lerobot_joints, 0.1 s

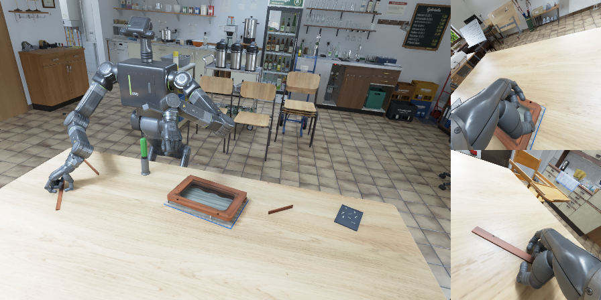R joints 43 17 -58 76 2 -87 104, 567 -158 -2, 17 7 -98, 59 -80 5, 15, tips 17 26 106, 17 68 107, 6 43 74, -10 40 66, -21 39 60. L joints 38 53 -28 128 35 -105 81, 442 298 225, 11 -16 -98, -78 -62 1, 14, tips 17 -27 106, 18 -68 107, 6 -44 74, -10 -40 66, -21 -39 59. Torso joints 311. Base. Camera 1384 745 779, -87 -17 -45, -23 97 7
{"right_j1.pos": 43.4, "right_j2.pos": 17.0, "right_j3.pos": -57.9, "right_j4.pos": 75.7, "right_j5.pos": 2.5, "right_j6.pos": -87.3, "right_j7.pos": 103.6, "right_grip.pos": 16, "right_thumb_x.pos": 16.8, "right_thumb_y.pos": 25.6, "right_thumb_z.pos": 106.5, "right_index_x.pos": 17.1, "right_index_y.pos": 68.5, "right_index_z.pos": 107.3, "right_middle_x.pos": 6.1, "right_middle_y.pos": 43.3, "right_middle_z.pos": 74.0, "right_ring_x.pos": -9.8, "right_ring_y.pos": 40.0, "right_ring_z.pos": 66.2, "right_little_x.pos": -21.5, "right_little_y.pos": 39.2, "right_little_z.pos": 59.9, "left_j1.pos": 38.0, "left_j2.pos": 52.8, "left_j3.pos": -27.6, "left_j4.pos": 127.5, "left_j5.pos": 35.3, "left_j6.pos": -105.1, "left_j7.pos": 81.0, "left_grip.pos": 15, "left_thumb_x.pos": 17.3, "left_thumb_y.pos": -26.6, "left_thumb_z.pos": 106.3, "left_index_x.pos": 17.5, "left_index_y.pos": -67.6, "left_index_z.pos": 107.5, "left_middle_x.pos": 6.4, "left_middle_y.pos": -43.8, "left_middle_z.pos": 74.0, "left_ring_x.pos": -9.7, "left_ring_y.pos": -40.3, "left_ring_z.pos": 66.0, "left_little_x.pos": -21.0, "left_little_y.pos": -38.7, "left_little_z.pos": 59.3, "t1.pos": 311.2, "forward.pos": 0.0, "left.pos": 0.0, "turn_left.pos": 0.0}

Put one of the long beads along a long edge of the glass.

{"right_j1.pos": 43.2, "right_j2.pos": 17.1, "right_j3.pos": -57.9, "right_j4.pos": 75.6, "right_j5.pos": 2.4, "right_j6.pos": -87.1, "right_j7.pos": 103.6, "right_grip.pos": 11, "right_thumb_x.pos": 17.3, "right_thumb_y.pos": 29.1, "right_thumb_z.pos": 106.0, "right_index_x.pos": 17.6, "right_index_y.pos": 65.5, "right_index_z.pos": 107.3, "right_middle_x.pos": 6.1, "right_middle_y.pos": 43.5, "right_middle_z.pos": 73.3, "right_ring_x.pos": -9.8, "right_ring_y.pos": 40.0, "right_ring_z.pos": 66.3, "right_little_x.pos": -21.3, "right_little_y.pos": 39.2, "right_little_z.pos": 60.0, "left_j1.pos": 38.0, "left_j2.pos": 52.8, "left_j3.pos": -27.6, "left_j4.pos": 127.5, "left_j5.pos": 35.3, "left_j6.pos": -105.1, "left_j7.pos": 81.0, "left_grip.pos": 15, "left_thumb_x.pos": 17.3, "left_thumb_y.pos": -26.5, "left_thumb_z.pos": 106.3, "left_index_x.pos": 17.6, "left_index_y.pos": -67.5, "left_index_z.pos": 107.4, "left_middle_x.pos": 6.5, "left_middle_y.pos": -43.9, "left_middle_z.pos": 73.7, "left_ring_x.pos": -9.8, "left_ring_y.pos": -40.2, "left_ring_z.pos": 65.1, "left_little_x.pos": -20.8, "left_little_y.pos": -38.7, "left_little_z.pos": 59.5, "t1.pos": 311.2, "forward.pos": 0.1, "left.pos": 0.0, "turn_left.pos": 0.0}
